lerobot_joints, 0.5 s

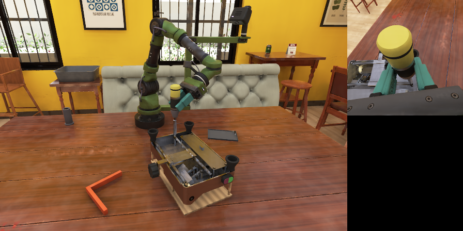R joints -38 14 6 109 -85 103 -86, 352 99 245, 36 -74 -57, -90 -44 0, 37. Camera 1075 -5 535, -90 12 -42, 13 99 1
{"j1.pos": -38.4, "j2.pos": 13.6, "j3.pos": 5.8, "j4.pos": 108.5, "j5.pos": -84.7, "j6.pos": 103.0, "j7.pos": -85.8, "grip.pos": 39}

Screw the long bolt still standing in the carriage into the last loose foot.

{"j1.pos": -41.8, "j2.pos": 19.2, "j3.pos": 0.0, "j4.pos": 101.2, "j5.pos": -83.7, "j6.pos": 111.7, "j7.pos": -87.0, "grip.pos": 29}
